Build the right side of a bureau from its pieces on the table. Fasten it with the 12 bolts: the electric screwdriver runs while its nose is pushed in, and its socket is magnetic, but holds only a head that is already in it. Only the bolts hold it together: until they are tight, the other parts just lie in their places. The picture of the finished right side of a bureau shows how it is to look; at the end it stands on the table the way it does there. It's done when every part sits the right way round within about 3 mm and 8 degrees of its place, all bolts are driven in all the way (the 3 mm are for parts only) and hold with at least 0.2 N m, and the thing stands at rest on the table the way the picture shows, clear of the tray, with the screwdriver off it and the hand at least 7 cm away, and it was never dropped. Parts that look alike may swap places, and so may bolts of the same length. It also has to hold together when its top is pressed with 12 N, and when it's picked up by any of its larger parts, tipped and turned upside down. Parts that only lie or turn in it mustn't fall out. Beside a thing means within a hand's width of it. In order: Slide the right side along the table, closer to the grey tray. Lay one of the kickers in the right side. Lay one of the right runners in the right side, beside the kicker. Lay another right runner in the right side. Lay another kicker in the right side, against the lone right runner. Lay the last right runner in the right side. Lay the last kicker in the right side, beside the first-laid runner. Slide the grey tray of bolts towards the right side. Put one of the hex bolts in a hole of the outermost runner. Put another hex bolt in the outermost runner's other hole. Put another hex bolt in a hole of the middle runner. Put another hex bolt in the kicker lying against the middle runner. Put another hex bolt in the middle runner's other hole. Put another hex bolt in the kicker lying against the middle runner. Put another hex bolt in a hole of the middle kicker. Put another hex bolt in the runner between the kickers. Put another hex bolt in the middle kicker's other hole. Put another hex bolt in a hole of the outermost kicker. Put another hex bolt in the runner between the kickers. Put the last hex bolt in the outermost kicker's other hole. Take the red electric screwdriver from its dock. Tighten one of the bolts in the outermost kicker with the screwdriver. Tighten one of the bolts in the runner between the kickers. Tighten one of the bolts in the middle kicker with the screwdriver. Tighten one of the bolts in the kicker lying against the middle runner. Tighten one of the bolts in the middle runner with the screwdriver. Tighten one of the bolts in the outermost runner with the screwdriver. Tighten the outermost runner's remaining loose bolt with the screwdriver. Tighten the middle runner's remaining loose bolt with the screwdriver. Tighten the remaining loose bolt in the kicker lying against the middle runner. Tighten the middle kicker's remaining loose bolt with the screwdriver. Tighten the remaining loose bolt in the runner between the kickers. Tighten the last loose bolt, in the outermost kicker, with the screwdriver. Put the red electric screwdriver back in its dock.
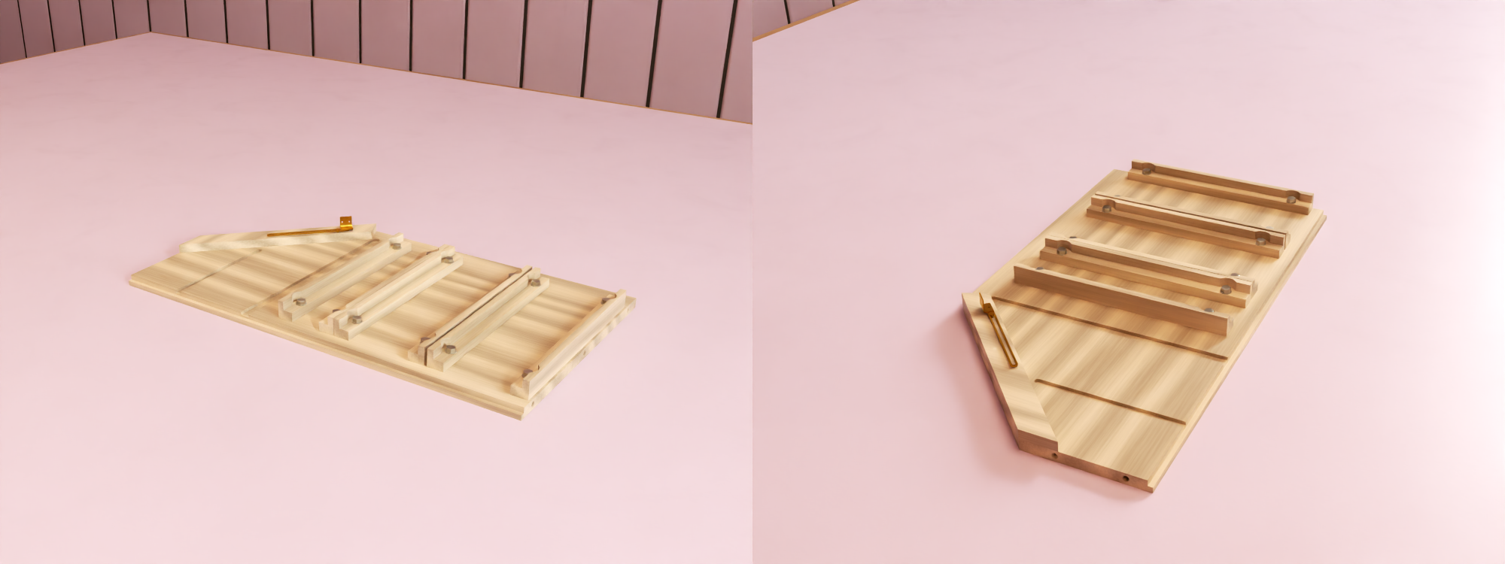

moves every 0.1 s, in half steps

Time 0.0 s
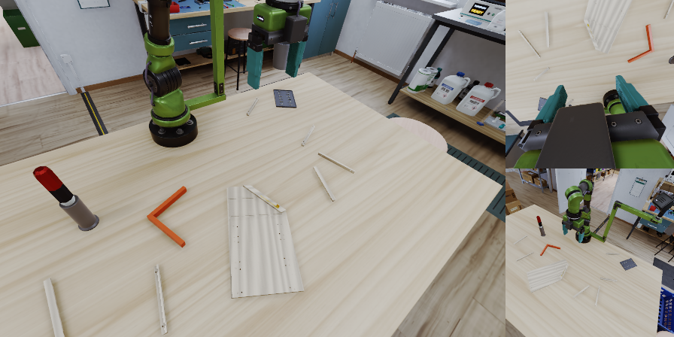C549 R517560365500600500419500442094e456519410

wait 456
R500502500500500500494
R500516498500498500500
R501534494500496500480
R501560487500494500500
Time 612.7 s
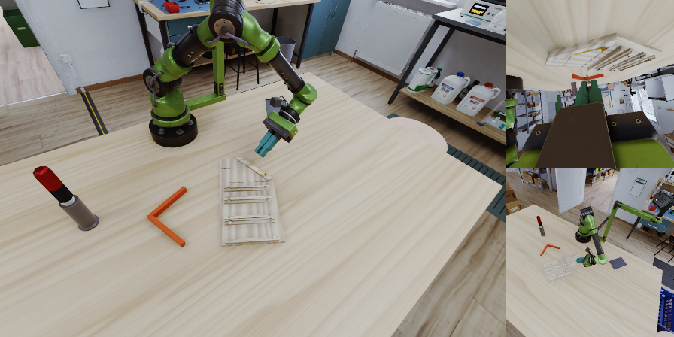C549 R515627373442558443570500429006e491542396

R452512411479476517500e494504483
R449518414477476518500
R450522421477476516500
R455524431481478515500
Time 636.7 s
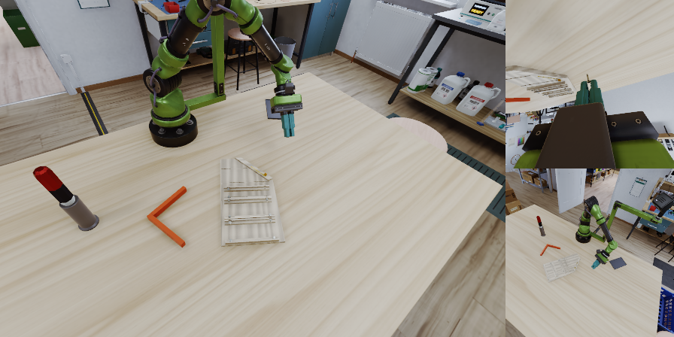C549 R543626395515573433598495517006e483531405

R478500392473544500500e530526489
R476504393472546503500
R473506393472546505500
R472506400473546506500
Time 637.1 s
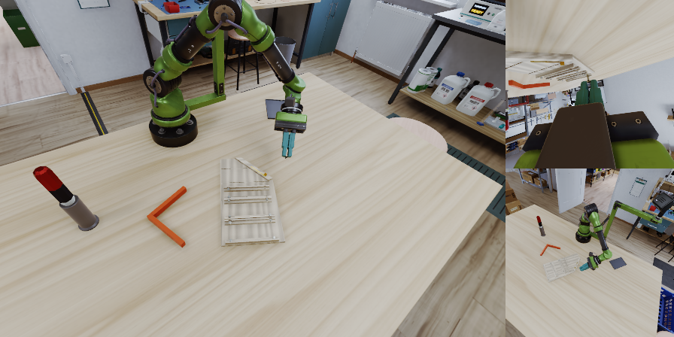C549 R537626372488558419599498483006e490538403

R472510402474548510500
R471516404472548513500
R470522408473548515500
R471524414477546514500
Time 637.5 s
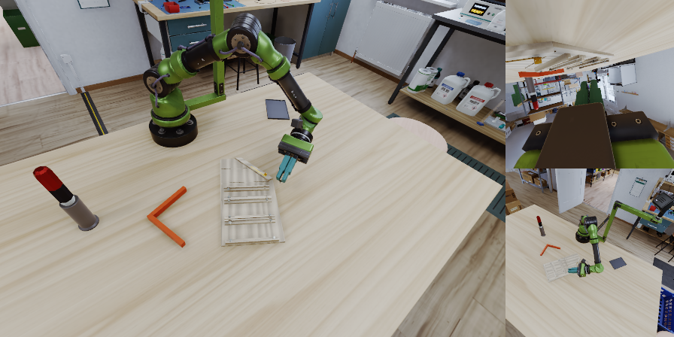C549 R531630351453539421586500449006e501551400

R477524431482538512500e538578479
R486522458488522509500
R493518481495510503500
R501508494498502500500
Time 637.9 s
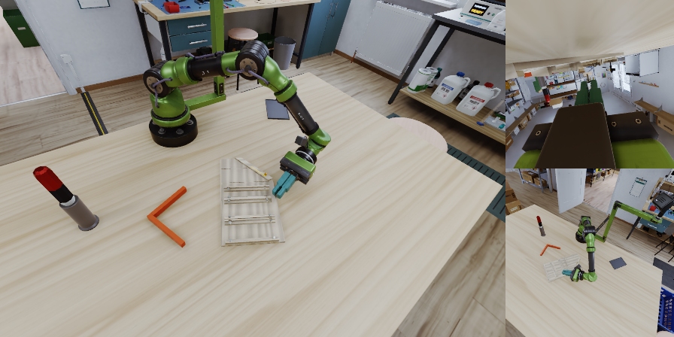C549 R528635343439530427577500436006e507564397

R500502498
hold
hold
hold
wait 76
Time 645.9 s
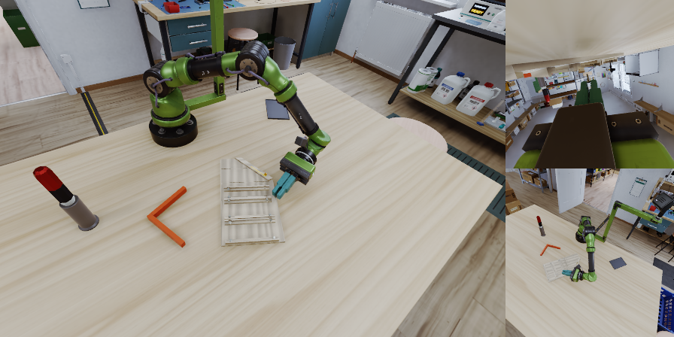C549 R528635343439530426577500437006e508565397

R495500505
R485502514
R478502520
R474504521
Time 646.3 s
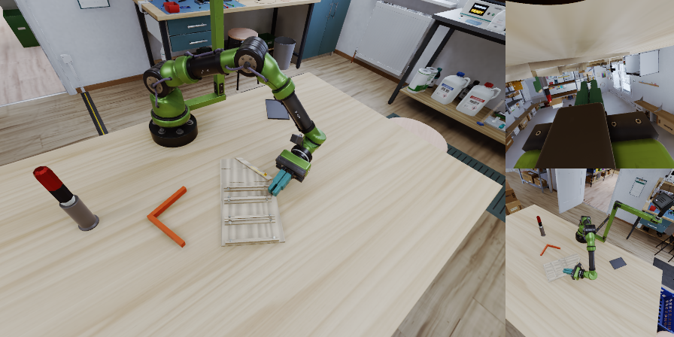C549 R525635346440530426577500437006e507562398

R477506518
R486512511
R493514506
R498512500
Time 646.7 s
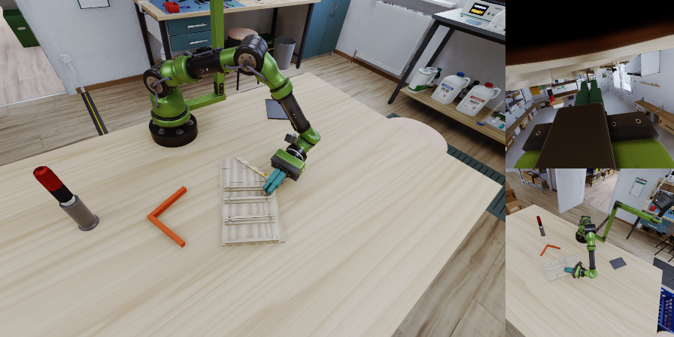C549 R522637348439530426577500437006e506561398

R500508500
R500504500
R500504500
R500504500
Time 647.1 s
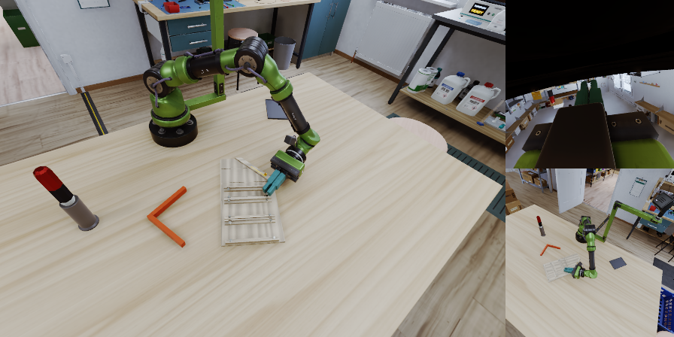C549 R522638348439530426577500437006e507562398

R500504500
hold
hold
hold
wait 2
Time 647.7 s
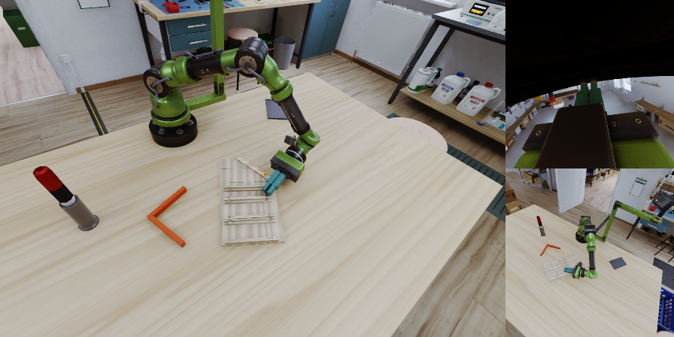C549 R522638348439530426577500436006e507563398

hold
hold
hold
R500504500
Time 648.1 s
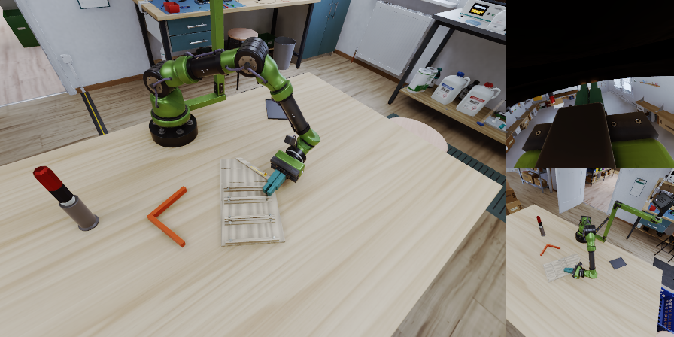C549 R522638348439530426577500436006e507563398

R500506500
hold
hold
hold
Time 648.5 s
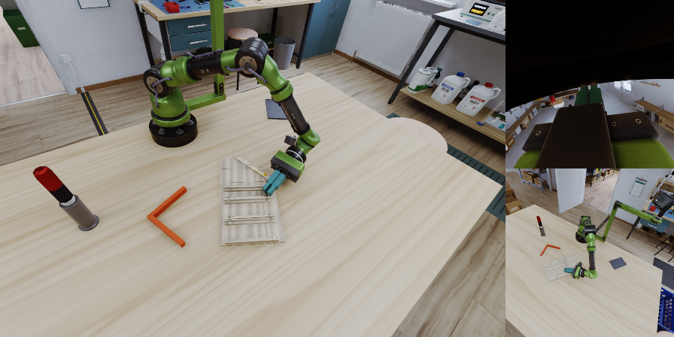C549 R522639348439530426577500436006e507563398

hold
hold
hold
R500500500500500500514
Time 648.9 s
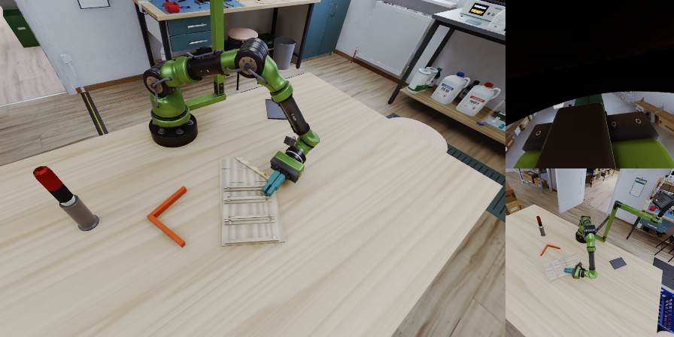C549 R522639348439530426577500437006e507563397

R500500500500500500505
hold
hold
R500498500
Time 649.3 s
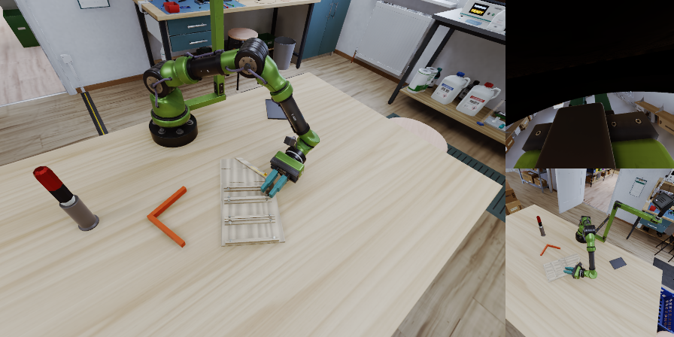C549 R522639348439530426577500437017e507563397

R500490500
R498484500500500500511
R497484503
R497486503
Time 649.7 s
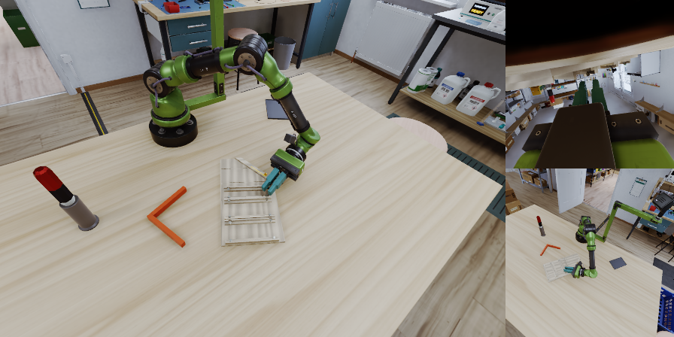C549 R522637348439530426577500437012e506561398

hold
hold
hold
hold
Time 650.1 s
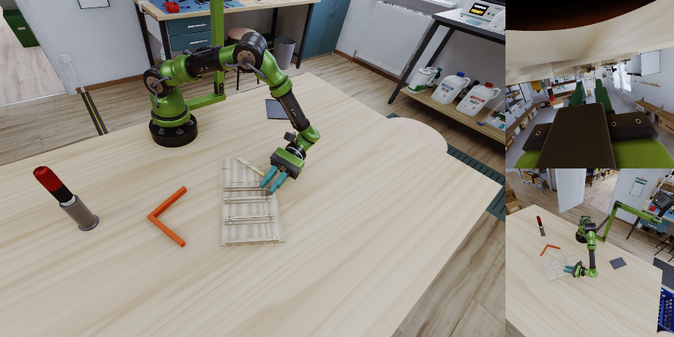C549 R522636349439530426577500437022e506560398

hold
hold
hold
hold
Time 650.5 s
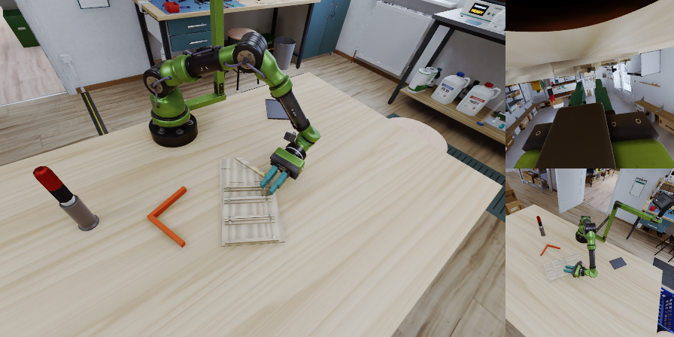C549 R522636349439530426577500437022e506560398

hold
hold
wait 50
R502498501
R507492513507500494500e490486494
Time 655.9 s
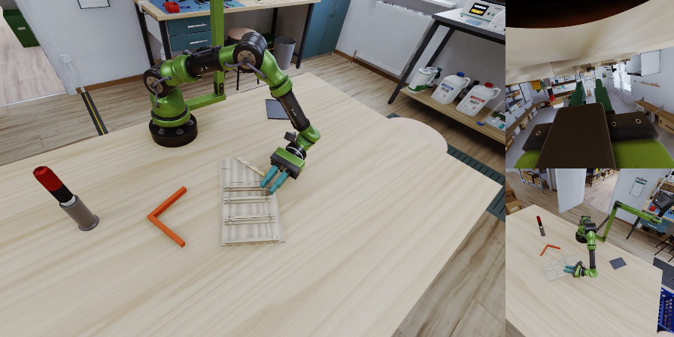C549 R522635349440531426577500437022e506560398

R515484529514500489500
R526478556524500480500
R535476578534502471500
R538476592539504466500
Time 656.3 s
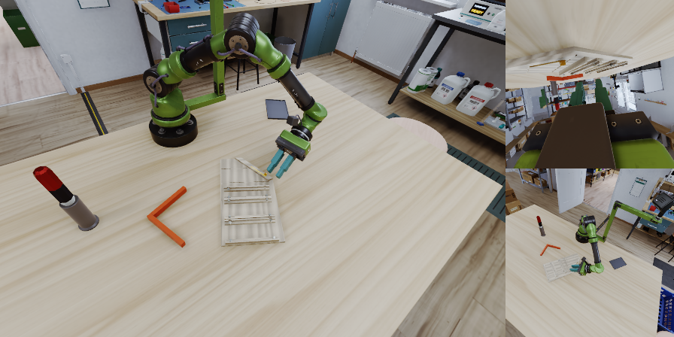C549 R528631363447555436577500436022e500551398

R540480599541506466500e460456489
R541486603541508466500
R539492604539510464500
R534496607537514465500
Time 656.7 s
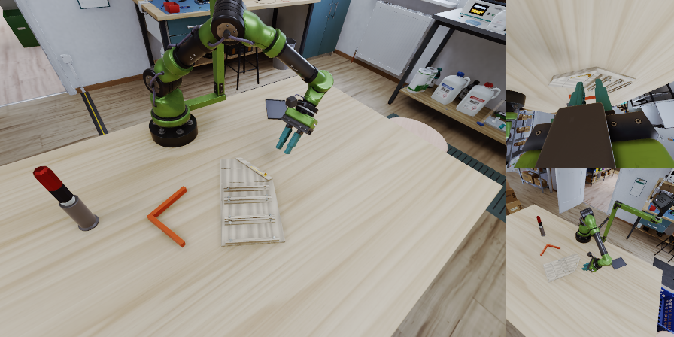C549 R536628382460580456574499432022e493543396

R530498610535518465500
R528502610535520465500
R526502611532520463500e477488481
R521504612529520466500
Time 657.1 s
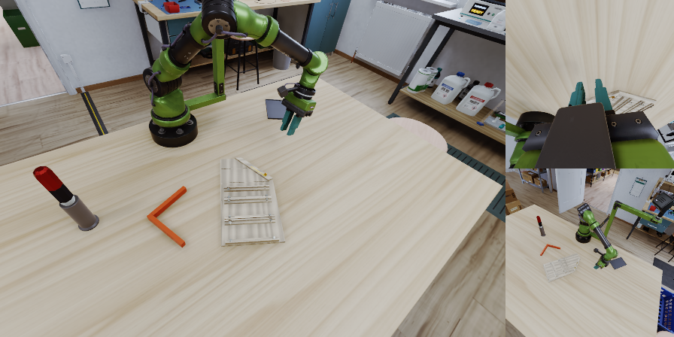C549 R542627406479596482564499423022e487539393

R516504611526520469500
R514506610520520473500
R511506606515520478500
R507506605509518487500
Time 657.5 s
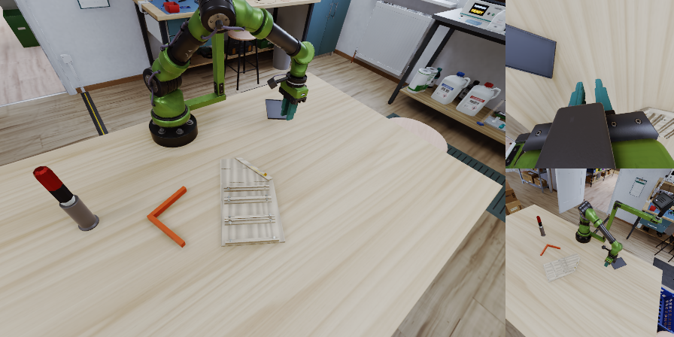C549 R545628430498600498551500414022e486537395

R504506604505518495500
R502510604501520498500e537516545
R501512607500520500500
R498512605500520500500
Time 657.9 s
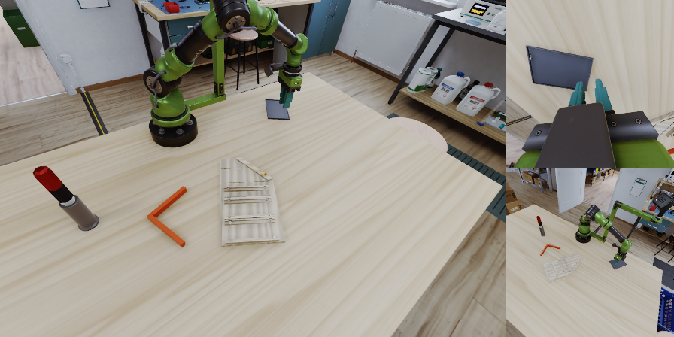C549 R545630456500600500537500407022e493540406

R498514603502520500500
R497520601502520500500
R497524599500520500500
R496528596500520498500
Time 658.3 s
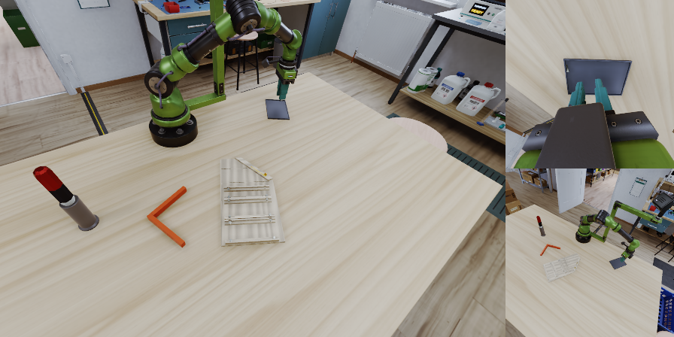C549 R545635478499600500522500403022e500545420

R496530585501518498500
R497530556502512500500
R498526527
R500516508
